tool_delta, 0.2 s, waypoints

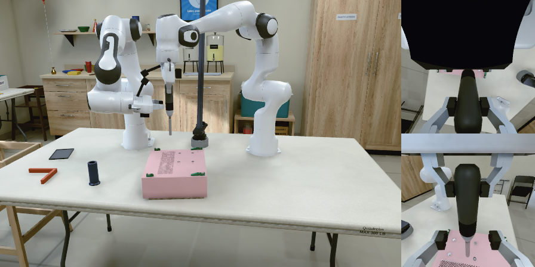R -166 273 1304, 98 9 18, 18 0 -98, 60. L -133 212 1311, -2 100 0, -17 0 98, 32. Camera 617, 0 29 96, 100 1 0

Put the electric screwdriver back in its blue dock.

R503499526500500501500 L500501499500500498468
